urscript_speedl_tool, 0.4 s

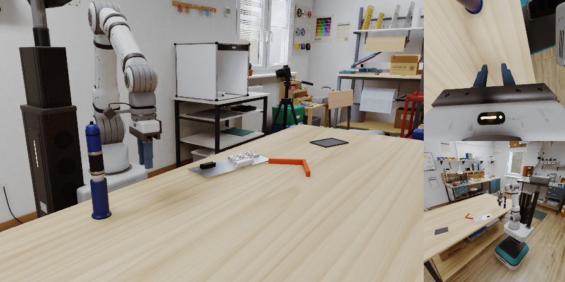R -181 282 852, 0 100 0, -53 0 85, 30. Base. Camera 1147, 0 25 97, 100 0 0

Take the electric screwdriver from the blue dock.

speedl(in_tool([0.088, 0.093, -0.147, 0.00, 0.00, -0.85]), a=5)
rq_move(141)
set_base([0.000, 0.000, 0.000])
